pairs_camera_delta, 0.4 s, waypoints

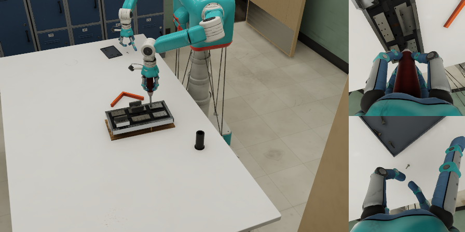R -300 -453 2514, -1 79 61, 77 -38 51, 12, tips 0 -13 111, 94 0 111, 0 13 111, -93 0 112. L -115 -139 1880, -1 79 62, -72 -44 54, 26, tips 0 21 122, 20 0 122, 0 -19 122, -19 0 122. Base. Camera 1233, 1 -79 -61

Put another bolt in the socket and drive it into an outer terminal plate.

R: position x=+0 y=+0 z=+0 grip=-1 thumb thumb_x=+0 thumb_y=+0 thumb_z=+0 index index_x=+3 index_y=+0 index_z=-3 middle middle_x=+0 middle_y=+0 middle_z=+0 ring ring_x=-3 ring_y=+0 ring_z=-3 | L: position x=+0 y=+4 z=+4 grip=-15 thumb thumb_x=+2 thumb_y=-29 thumb_z=-19 index index_x=-40 index_y=+7 index_z=-33 middle middle_x=+10 middle_y=+31 middle_z=-21 ring ring_x=+29 ring_y=+9 ring_z=-19 | base forward=+0 left=+0 turn_left=+0.0
